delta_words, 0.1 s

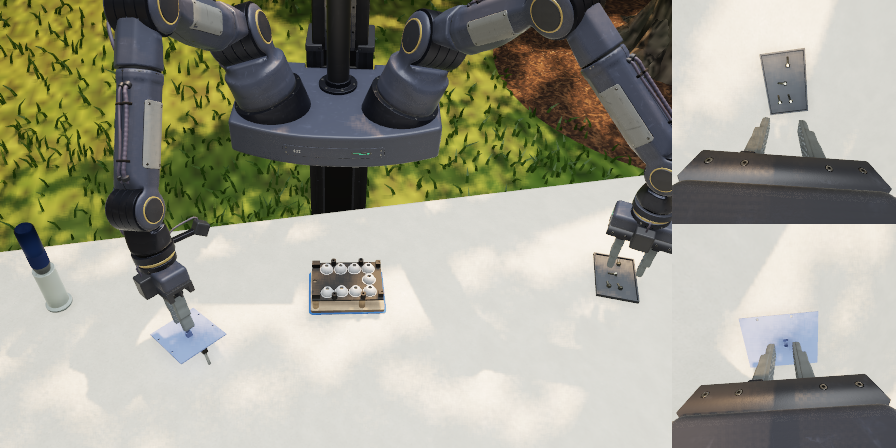R -263 863 657, 21 95 -22, 63 -30 -71, 24. L 533 833 761, 0 100 0, 90 0 -44, 40. Base. Camera 920, 0 69 72, 100 0 0

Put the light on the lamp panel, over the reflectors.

R down 1 tipaway 0 L right 0 B500500500
